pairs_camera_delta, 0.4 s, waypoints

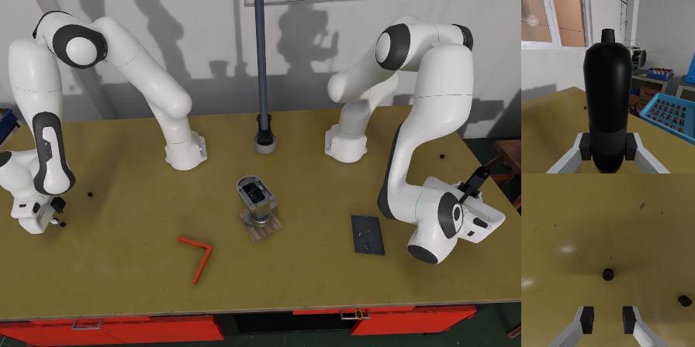R -733 150 1008, 5 67 74, -7 -74 67, 30. L 593 48 800, 72 -53 44, 69 52 -50, 32. Camera 884, -4 -67 -74

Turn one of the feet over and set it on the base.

R: position x=-13 y=+16 z=+18 rotation rx=+0.1 ry=+2.3 rz=+3.3 | L: position x=+0 y=+0 z=+0 grip=-32
